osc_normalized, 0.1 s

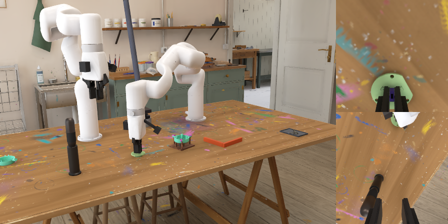R 490 -400 311, 0 0 -100, 90 45 0, 28. L 427 -218 39, 0 0 -100, 75 -66 0, 6. Camera 1656 -730 516, -85 46 -24, 48 88 -3

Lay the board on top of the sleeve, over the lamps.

[0.000, 0.000, 0.000, 0.000, 0.000, 0.000, 0.37, -0.002, -0.006, 0.056, 0.000, 0.000, 0.000, 0.87]
